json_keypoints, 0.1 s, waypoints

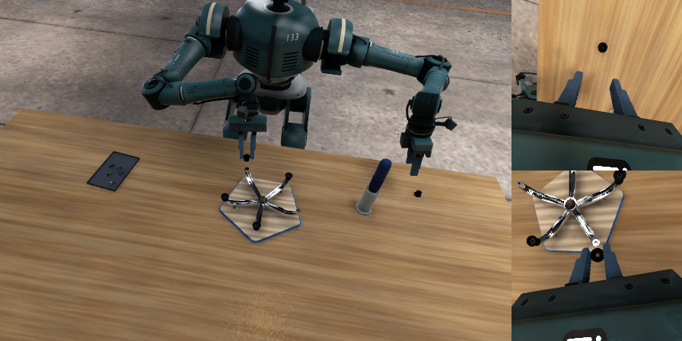R 457 -22 94, 55 11 -83, 20 -98 0, 21. L 411 478 106, 10 20 -97, 99 1 11, 46. Base. Camera 1185 67 808, -68 -5 -73, -15 99 6
{"right": {"points": [391.2, -35.1, 193.2, 453.0, -1.7, 93.7, 461.1, -42.1, 93.7]}, "left": {"points": [398.7, 454.1, 223.2, 443.8, 478.2, 109.8, 378.1, 477.6, 102.8]}, "base": [0.0, 0.0, 0.000]}

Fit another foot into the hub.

{"right": {"points": [391.3, -36.2, 193.4, 454.8, -12.2, 94.0, 458.7, -31.9, 93.8]}, "left": {"points": [420.9, 477.7, 170.0, 459.9, 529.5, 63.7, 394.2, 535.8, 63.2]}, "base": [0.2, -0.6, 0.000]}
